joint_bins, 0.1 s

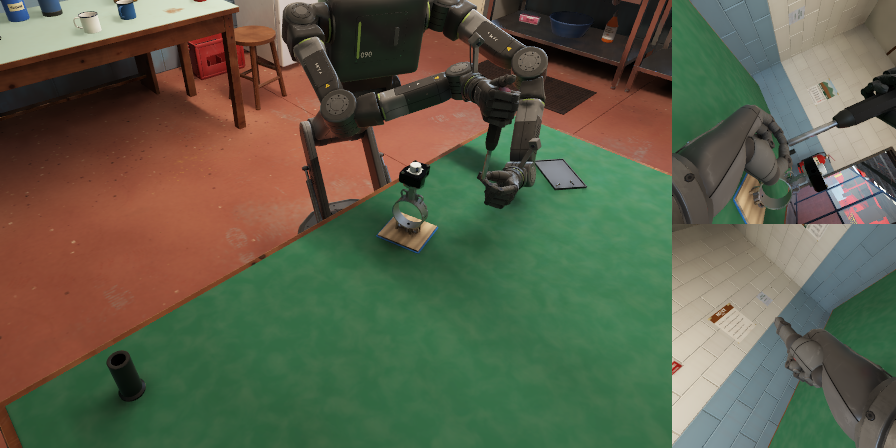R joints 70 -1 -65 83 -30 -72 158, 652 109 368, 79 61 6, 60 -79 12, 0, tips 66 95 80, 22 39 69, 5 36 65, -11 35 65, -29 46 73. L joints 80 27 -125 60 -107 -61 -59, 609 58 151, -9 -95 31, -100 10 -1, 0, tips 18 -41 106, 19 -54 108, 7 -44 68, -10 -41 61, -21 -40 55. Torso joints 247. Base. Camera 1429 -578 835, -73 24 -64, 31 95 0

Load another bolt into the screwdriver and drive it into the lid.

128 128 128 128 128 128 128 0 128 128 128 128 128 128 128 128 128 128 128 128 128 128 128 128 128 128 128 128 128 128 0 128 128 128 128 128 128 128 128 128 128 128 128 128 128 128 128 128 128 128
